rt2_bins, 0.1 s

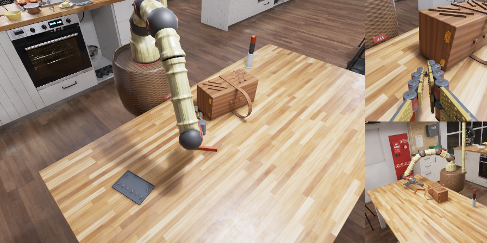R 522 -85 865, -56 71 -43, 76 65 8, 6. Base. Camera 1090 -685 1587, -55 49 -67, 68 73 -2

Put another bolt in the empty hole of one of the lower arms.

0 128 136 138 123 119 130 254 128 128 128
